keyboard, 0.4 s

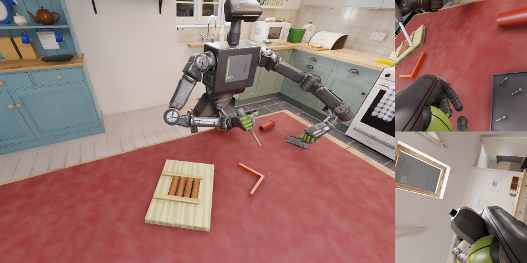R 277 406 728, 76 -63 -17, -31 -13 -94, 1, tips 15 39 122, 17 68 124, 6 43 77, -10 38 74, -22 36 71. L 616 624 780, 1 100 -3, 100 -1 3, 2, tips 18 -35 106, 19 -59 108, 6 -43 75, -10 -40 66, -21 -39 59. Base. Camera 681, 2 58 81, 100 -3 0

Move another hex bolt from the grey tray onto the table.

R> d4 f1 w8 l1 x1 L> d14 f25 w28 i1 e6 j1
